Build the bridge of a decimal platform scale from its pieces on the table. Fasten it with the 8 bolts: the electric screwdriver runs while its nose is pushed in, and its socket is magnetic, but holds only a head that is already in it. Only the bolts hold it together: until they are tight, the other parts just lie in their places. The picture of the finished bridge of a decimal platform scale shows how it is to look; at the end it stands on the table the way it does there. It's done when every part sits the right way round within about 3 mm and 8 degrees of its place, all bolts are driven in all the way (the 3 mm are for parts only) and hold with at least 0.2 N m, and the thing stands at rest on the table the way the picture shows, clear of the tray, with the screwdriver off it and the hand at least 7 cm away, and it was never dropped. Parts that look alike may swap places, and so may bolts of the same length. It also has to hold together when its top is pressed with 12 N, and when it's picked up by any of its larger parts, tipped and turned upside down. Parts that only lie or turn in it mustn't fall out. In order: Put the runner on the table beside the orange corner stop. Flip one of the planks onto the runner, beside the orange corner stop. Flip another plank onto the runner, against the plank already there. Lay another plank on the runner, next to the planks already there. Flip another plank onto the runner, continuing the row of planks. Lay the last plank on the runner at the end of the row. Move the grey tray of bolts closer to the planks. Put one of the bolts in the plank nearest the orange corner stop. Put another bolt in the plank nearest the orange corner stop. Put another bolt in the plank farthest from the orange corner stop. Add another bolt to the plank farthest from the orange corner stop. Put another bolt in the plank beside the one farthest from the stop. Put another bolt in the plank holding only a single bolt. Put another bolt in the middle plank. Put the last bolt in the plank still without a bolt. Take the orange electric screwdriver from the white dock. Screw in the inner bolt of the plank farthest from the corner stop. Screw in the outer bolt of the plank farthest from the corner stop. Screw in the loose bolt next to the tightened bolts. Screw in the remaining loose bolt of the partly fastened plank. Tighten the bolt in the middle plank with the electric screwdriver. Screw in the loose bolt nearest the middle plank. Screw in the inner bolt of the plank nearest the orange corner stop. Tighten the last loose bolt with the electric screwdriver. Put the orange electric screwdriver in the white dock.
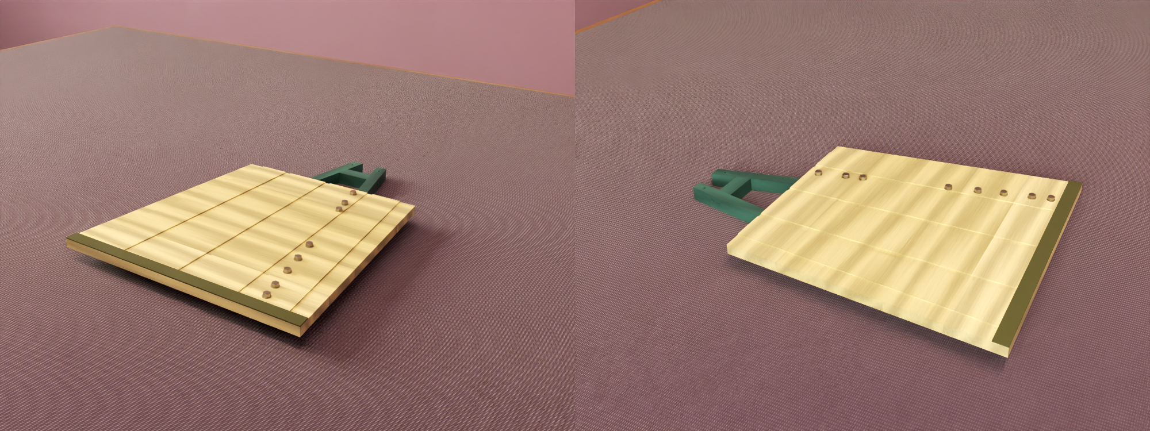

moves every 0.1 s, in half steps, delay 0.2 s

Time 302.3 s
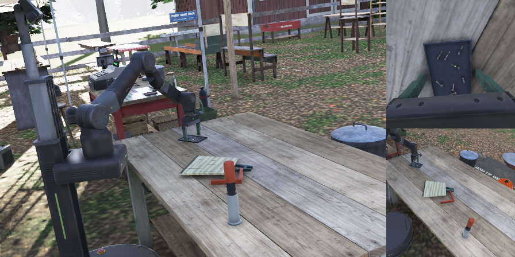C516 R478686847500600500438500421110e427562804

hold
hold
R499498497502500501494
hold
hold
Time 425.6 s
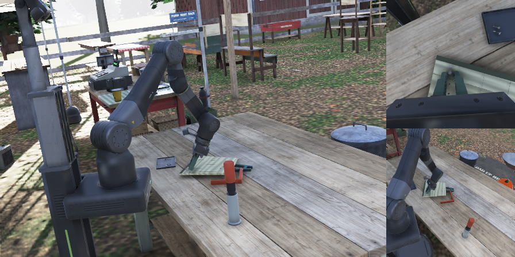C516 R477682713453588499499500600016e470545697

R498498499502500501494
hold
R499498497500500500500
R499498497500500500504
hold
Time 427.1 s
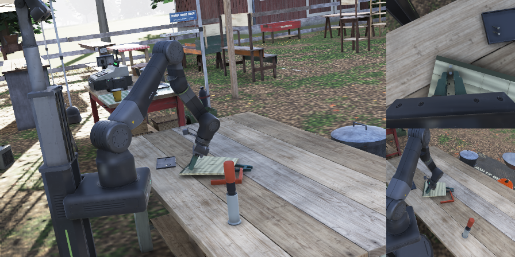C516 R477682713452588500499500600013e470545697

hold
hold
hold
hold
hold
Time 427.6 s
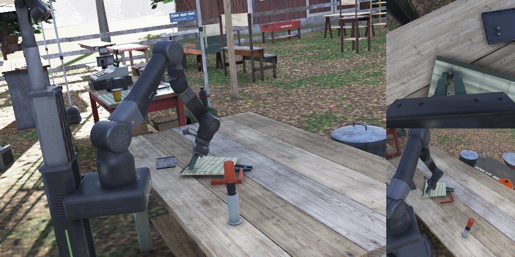C516 R477682713452588500499500600013e470545697

hold
hold
hold
R497492501499502497500
R496472505500508496500
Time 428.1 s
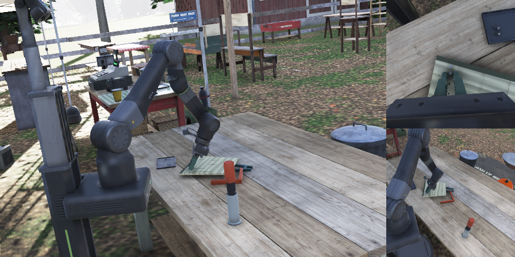C516 R477682713452588500499500600013e470545697

R495462511500514491500
R494476517498522486500
R492494525498528481497
R492500525497532479506
R493502523497532479500
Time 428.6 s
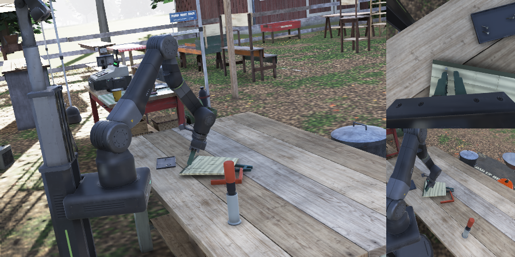C516 R476676716460592504512501599013e464539695

R493502523496532480500
R493500523494532481500
R493500523492532480500
R492500521492530480500
R494500522491530482500
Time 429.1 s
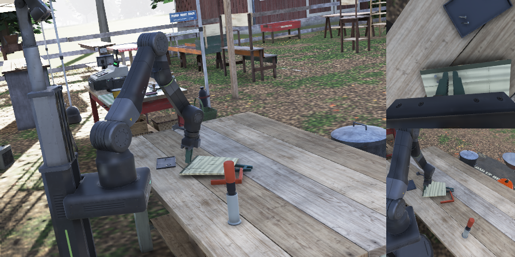C516 R474677723480598509541501591009e455535697

R494500522490532484500
R492502521488532483500
R491502518486532482500
R491500518486532484500
R493500519487532485500
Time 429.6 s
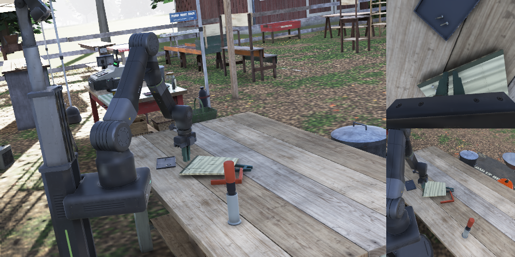C516 R473678729497600501566501575009e445535703

R493500519486532487500
R490500515484532488500
R490500515483532489500
R489502517483532489500
R489500517482532491500
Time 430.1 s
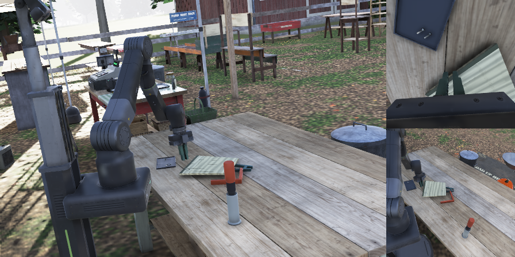C516 R470678735508599486585501553009e438538709

R488498516482532491500
R488500516481532493500
R487500518480530495500
R487498518479530497500
R485498517479532497500
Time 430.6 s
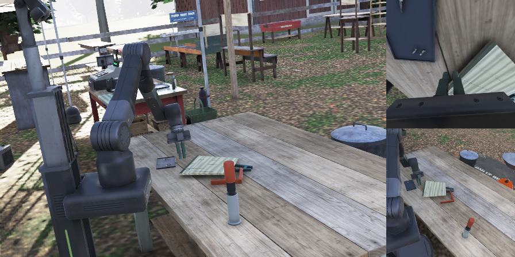C516 R467678740508594466597501525009e434545716

R485498517481532497500
R485498517480532499500
R485498517479532501500
R485498517479530501500
R484498519480530504500
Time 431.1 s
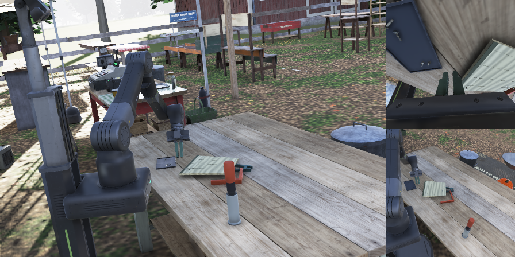C516 R463678745497586448600501495009e435555724

R484498519482532505500
R484498519481532506500
R481498520481532506500
R481498520480532508500
R482502518483528507500
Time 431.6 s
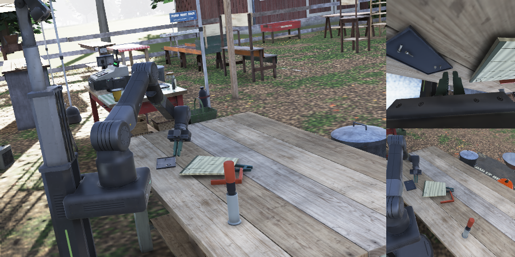C516 R459677751477574437594501466009e438568729

R487514514488522507500
R491520509491516505500
hold
R498502499
R498498499
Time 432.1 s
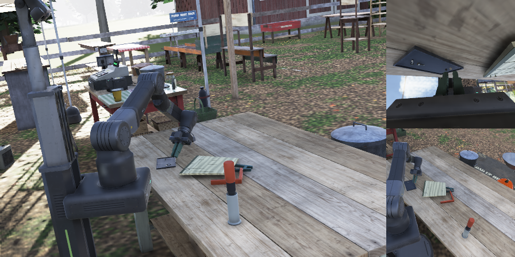C516 R456680755460564435585500447009e443581733

hold
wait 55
R498500495
R491506482
R482510469
R479512461
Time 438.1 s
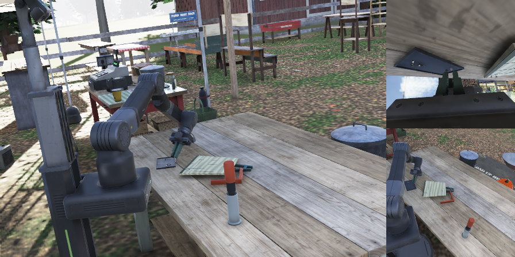C516 R456681755459564435585501447009e443581733

R481514462500498500500
R485514472
R490512484
R495512491
R498510495
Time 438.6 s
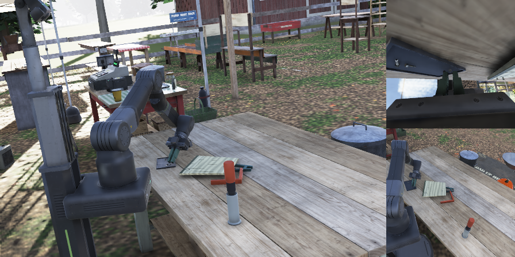C516 R451684747460564435585500448009e441577732

R499506497
R499506497502500501497
hold
hold
hold
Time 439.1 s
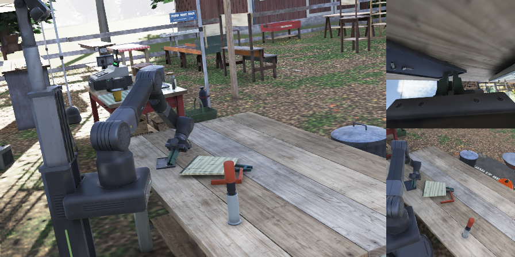C516 R450686746460564435586501448009e441578732

hold
hold
R499506497500500500497
R499506497500500500505
hold
R499506497503500499500
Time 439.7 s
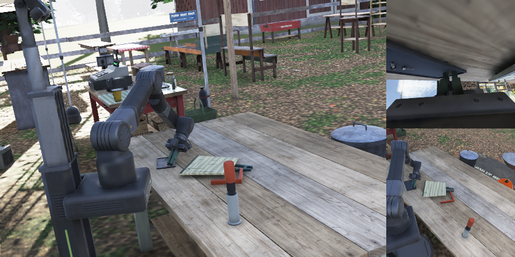C516 R450686746460564434586501448006e441578732

hold
hold
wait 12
R499504497
R501486494503500499500
R506462487505496498500
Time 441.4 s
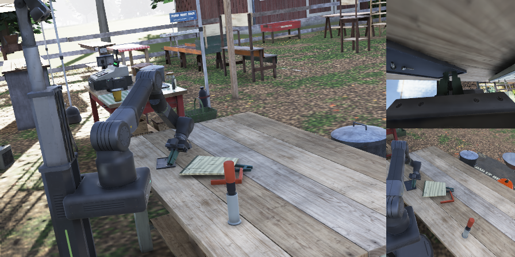C516 R450686746460564434586501448006e441578732

R521454470510488494500
R537468451515478492500
R545482440520472492500
R548488439522470491500
R546490442525472490500
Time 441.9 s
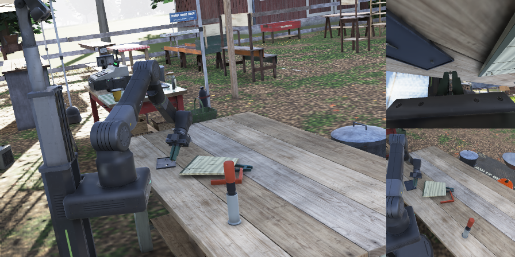C516 R456678738470571437591502458006e441566727

R542492449527476491500
R536494458529478492500
R531494464530480493500
R525494472534484494500
R522496477536488495500
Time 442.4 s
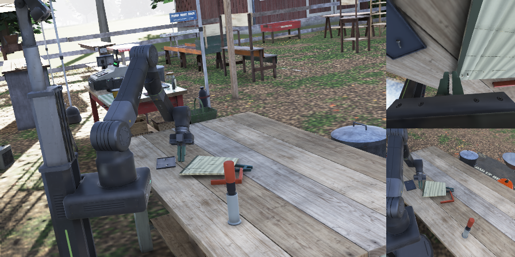C516 R467676724490587452598501481006e442548717

R520496481536488495500
R518496482536488495500
R517494484535490497500
R517494484537490498500
R517494484536488500500
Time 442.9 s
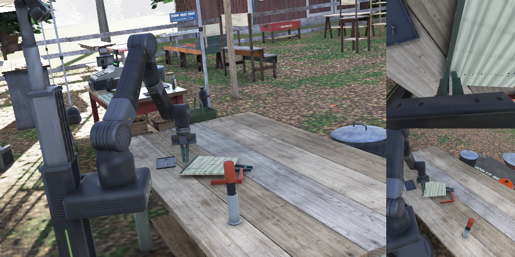C516 R473675719498598482600501493006e443535704

R515494483536488500500
R515494483535490501500
R516492481537490502500
R514492480537488502500
R513492482534488503500
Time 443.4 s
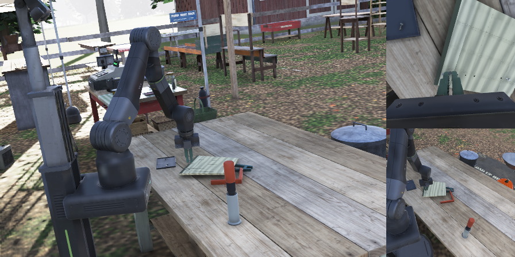C516 R477674715499599515600501503006e449529693

R512494484533488505500
R511498486533488505500
R509512491525492503500
R504528495513496502500
R499526497504498500500
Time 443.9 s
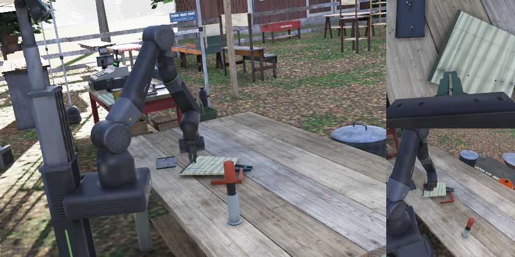C516 R481673710494590544599500513006e464528679

R496510498
hold
hold
hold
hold
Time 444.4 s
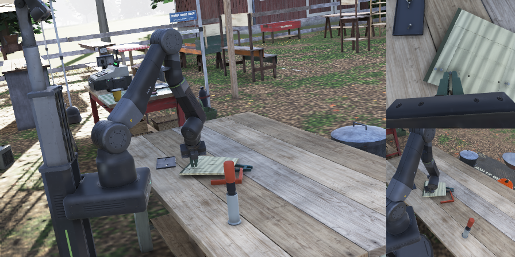C516 R482677710493588547599500514006e471532679

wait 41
R498506499
R500514500
R500514500
R499506502
R499502502
R499502502
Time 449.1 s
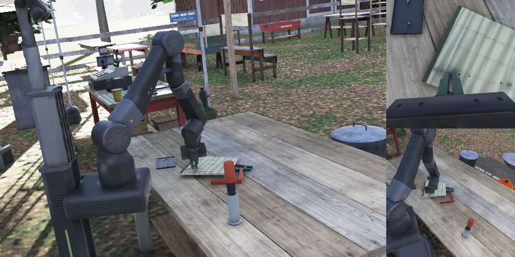C516 R482680710493588547599500514006e472534680

hold
R499500497
R499500497
hold
hold
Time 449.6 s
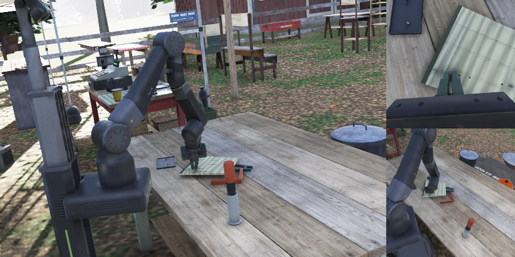C516 R482680711493588547599500514006e473535680

R499500497500500500500
hold
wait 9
R499502497
R499504497
hold
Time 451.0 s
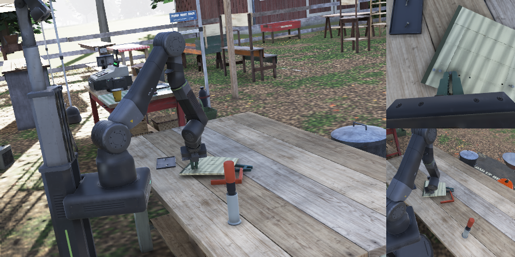C516 R482680711493588547599500514006e473535680

hold
hold
hold
hold
hold
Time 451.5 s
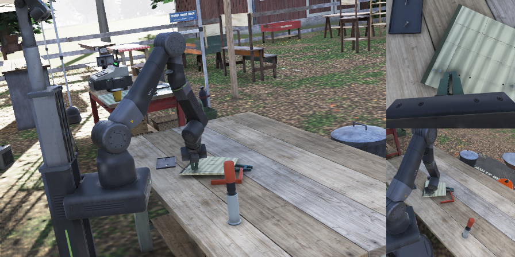C516 R482681711493588547599500514006e474536680

hold
hold
hold
hold
hold
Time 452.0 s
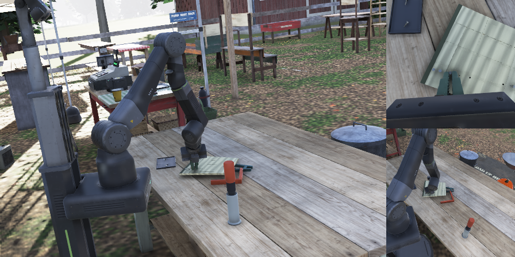C516 R482681711493588547599500514006e474536680

hold
hold
R498500499500500500515
R498500499500500500507
hold
hold
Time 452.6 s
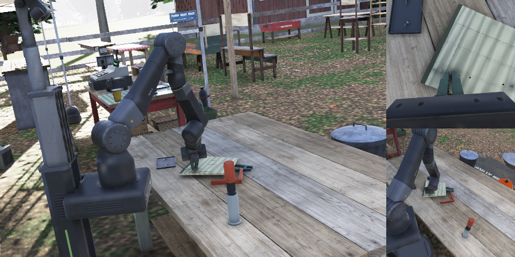C516 R482681711493588547599500514006e474536681

hold
hold
hold
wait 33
R496482503496502498500
R494462508492506498500
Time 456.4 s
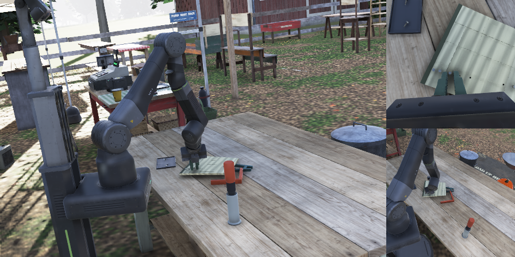C516 R482681711493588547599500514013e474536681

R488466516483510498500
R481488524474514498500
R481502531470514497497
R482504531470516497506
R482504531472516498500
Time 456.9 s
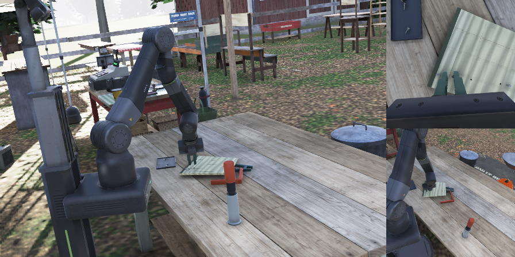C516 R479676714496593536600501507013e461530686

R479504534470516499500
R476504535469518500500
R476502535466520501500
R477502533466520501500
R475502532467520504500
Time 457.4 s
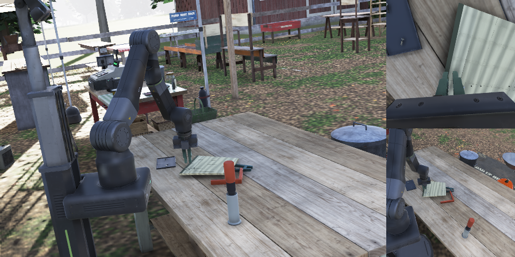C516 R474677724499600509600501493009e446532700

R474500534468520507500
R474500534467518508500
R473500533467518508500
R472500535469518509500
R472500535468518511500
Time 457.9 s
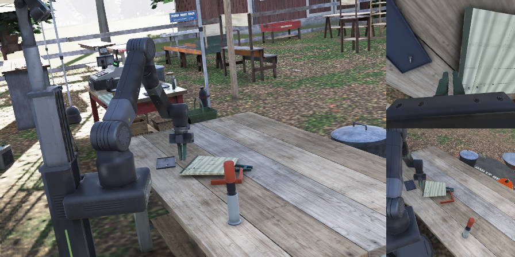C516 R467678733494597478597501475009e440541711

R472500535469518514500
R472498535469518514500
R472498535471518515500
R471498537471518515500
R471498537470518516500
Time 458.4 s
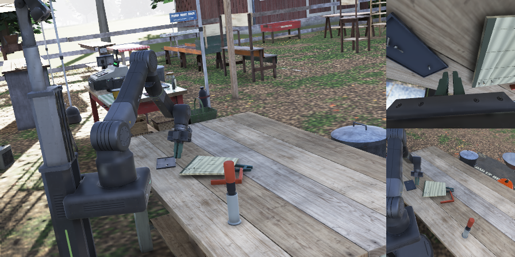C516 R460678744478585453591501458009e440556722

R474500536472518515500
R481512526480514513500
R486520515487510509500
R493516505
hold
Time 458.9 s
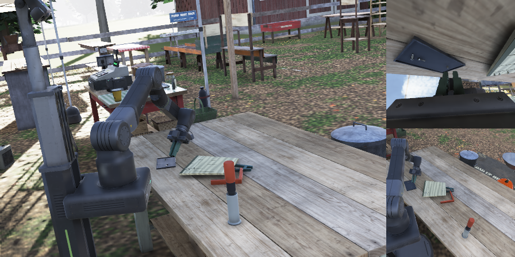C516 R453679754459567438583500445009e442576731

hold
hold
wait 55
R497498496
R489504486
R480510472
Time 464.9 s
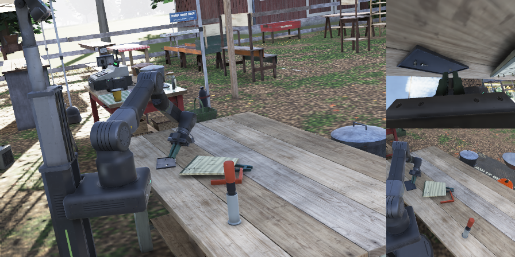C516 R452681755456565438582501443009e443580732

R477512464
R477510464
R483510472499500502500
R488512483
R495512491
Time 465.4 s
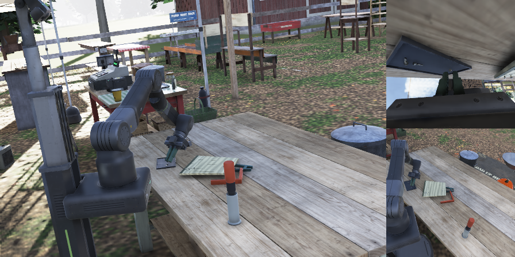C516 R448683748456565438582501443009e441576732

R498510495
R499506497
hold
R499506497503500499497
hold
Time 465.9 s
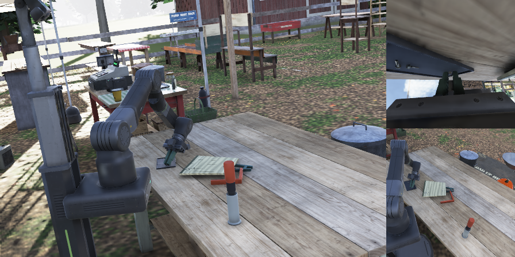C516 R446686746456564437582501443009e441577732

hold
R499506497500500500500
hold
hold
R499506497502500501497
